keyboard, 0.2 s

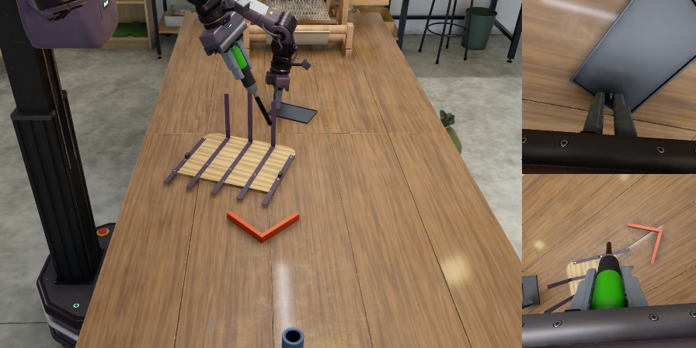R -42 512 1162, 42 91 0, -46 21 -86, 30. L 55 870 1685, -9 100 -2, 15 0 -99, 11. Base. Camera 1655, 0 57 82, 100 0 0

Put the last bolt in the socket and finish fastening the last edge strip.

R> s1 x30 L> d5 f6 s2 e1
